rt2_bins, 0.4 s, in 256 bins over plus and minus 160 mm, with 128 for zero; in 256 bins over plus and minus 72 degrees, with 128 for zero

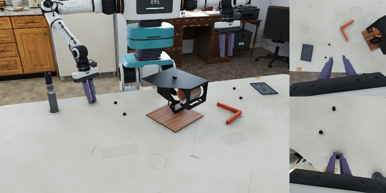R 326 -385 17, 21 13 -97, 51 -86 0, 16. L 382 331 236, 17 3 -98, 18 -98 0, 40. Base. Camera 1528 -378 659, -86 20 -47, 23 97 0

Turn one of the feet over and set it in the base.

0 128 129 137 128 128 128 233 128 128 128 128 128 128 176 128 128 128
